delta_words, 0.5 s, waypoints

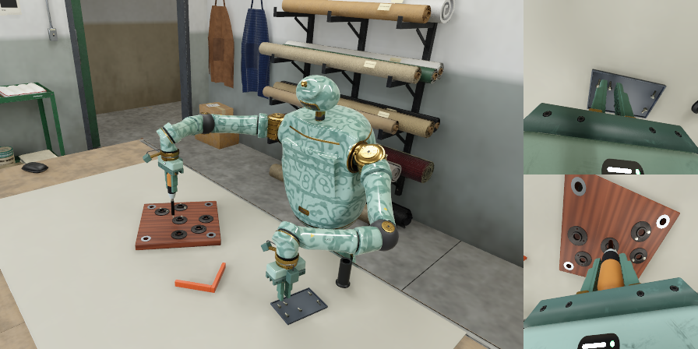R -319 686 1353, -1 100 -1, -66 0 75, 31. L 101 829 938, 1 100 0, 86 -1 51, 15. Base. Camera 863, 2 42 91, 100 -4 0

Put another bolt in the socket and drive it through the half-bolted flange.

R right 2 down 7 close 31 L right 0
